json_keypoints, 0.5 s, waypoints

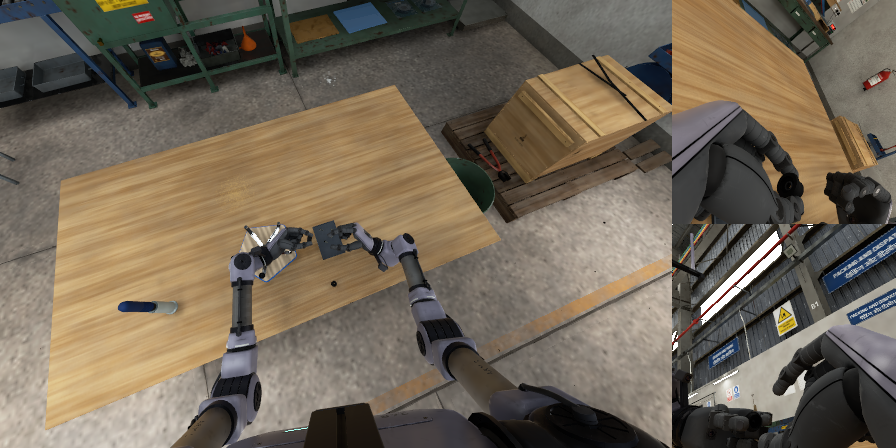R 439 -24 166, 0 99 -13, 67 9 74, 21, tips 15 21 125, 23 71 126, 5 44 74, -11 40 66, -27 38 60. L 452 58 162, -13 -98 -14, -95 8 30, 5, tips 15 -32 124, 22 -60 126, 5 -45 65, -12 -42 58, -28 -39 53. Base. Camera 216 -7 890, 36 -4 -93, -12 -99 0
{"right": {"points": [439.1, -143.1, 181.2, 425.1, -26.0, 150.8, 452.7, -22.1, 181.4], "thumb": [14.9, 20.9, 124.7], "index": [22.6, 71.2, 125.5], "middle": [5.0, 43.5, 73.9], "ring": [-11.3, 40.2, 66.0], "little": [-27.1, 37.9, 59.6]}, "left": {"points": [467.2, 175.6, 179.6, 440.1, 58.8, 166.1, 463.6, 56.8, 158.5], "thumb": [14.8, -32.3, 123.8], "index": [21.5, -59.5, 125.7], "middle": [5.0, -44.6, 65.4], "ring": [-11.6, -42.0, 58.3], "little": [-27.5, -39.4, 52.9]}, "base": [0.0, 0.0, 0.000]}

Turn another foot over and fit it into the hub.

{"right": {"points": [381.3, -175.2, 198.6, 366.6, -88.0, 114.9, 394.2, -69.2, 140.0], "thumb": [15.1, 20.7, 124.7], "index": [22.8, 71.2, 125.5], "middle": [5.0, 43.6, 74.0], "ring": [-11.5, 40.1, 65.5], "little": [-27.1, 37.8, 59.7]}, "left": {"points": [490.0, 181.5, 210.8, 443.3, 93.0, 143.7, 462.0, 86.1, 142.8], "thumb": [16.0, -38.0, 122.3], "index": [20.8, -53.1, 123.7], "middle": [5.0, -44.7, 65.4], "ring": [-11.5, -42.1, 58.3], "little": [-27.3, -39.5, 52.9]}}
